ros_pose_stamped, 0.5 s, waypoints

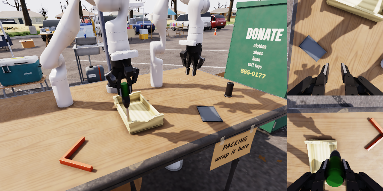R 515 -62 219, -4 5 -100, 0 -100 -5, 33. L 426 342 209, 0 -4 -100, -96 -27 1, 30. Camera 1073 -218 460, -83 35 -43, 41 91 -4
right_pose: {position: {x: 0.5153, y: -0.0616, z: 0.2187}, orientation: {x: -0.999, y: 0.000, z: 0.022, w: 0.024}}
right_gripper: {position: 0.0327}
left_pose: {position: {x: 0.4263, y: 0.3417, z: 0.2086}, orientation: {x: 0.798, y: -0.603, z: 0.012, w: 0.013}}
left_gripper: {position: 0.0303}

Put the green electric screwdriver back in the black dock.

right_pose: {position: {x: 0.5150, y: -0.0967, z: 0.2146}, orientation: {x: -0.990, y: -0.004, z: 0.022, w: 0.136}}
right_gripper: {position: 0.0004}
left_pose: {position: {x: 0.4217, y: 0.3052, z: 0.2274}, orientation: {x: 0.929, y: -0.363, z: 0.048, w: 0.054}}
left_gripper: {position: 0.0353}
